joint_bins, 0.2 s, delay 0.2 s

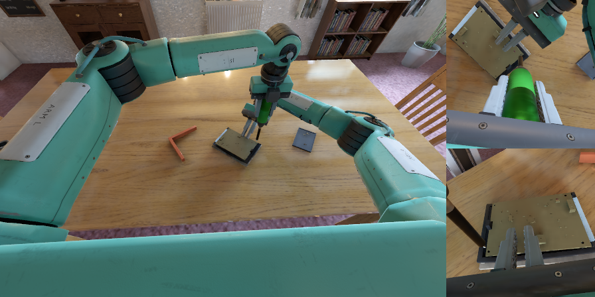R joints 66 27 -77 61 -54 103 -109, 577 -123 48, -71 50 -50, 58 82 0, 11. L joints 94 -4 -89 77 -87 91 -99, 551 -163 193, 0 0 -100, 0 -100 0, 35. Torso joints 564. Base. Head -3 54. Camera 130 -6 585, 58 -3 -81, -5 -100 0

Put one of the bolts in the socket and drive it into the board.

128 128 128 128 128 128 128 25 127 127 127 127 127 127 127 0 128 128 128 128 128 128
